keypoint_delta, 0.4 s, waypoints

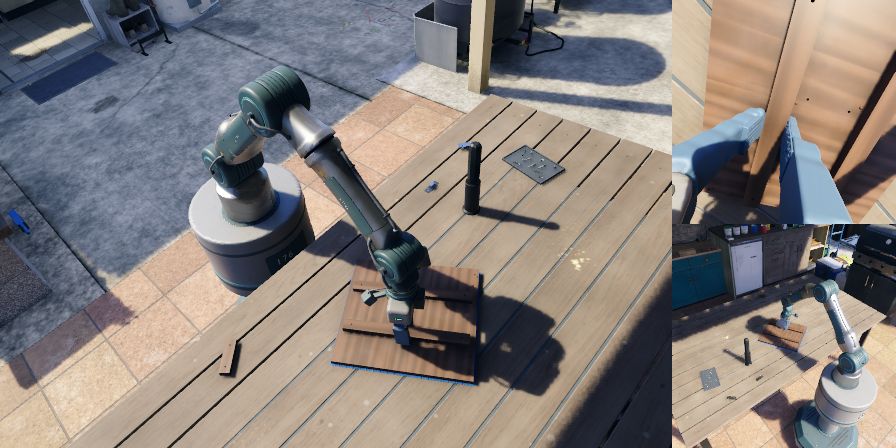R 9 982 595, 0 100 0, 23 0 97, 24. Base. Camera 1770, -11 72 69, 99 15 0

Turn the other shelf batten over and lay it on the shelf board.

R500504500505500524494500477 B500500500
